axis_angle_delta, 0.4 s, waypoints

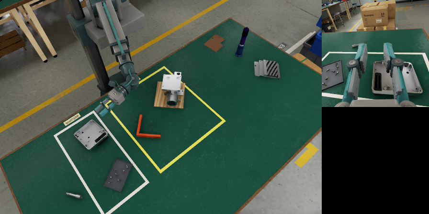R 579 -372 202, 19 -98 -3, -98 -19 -9, 28. Base. Camera 1283 -489 1185, -45 31 -84, 62 78 -5

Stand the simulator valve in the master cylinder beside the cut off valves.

position: 2.6 -3.3 -1.4; rotation: 0.40 -0.84 -0.37 27.4
base: 0.0 0.0 0.0
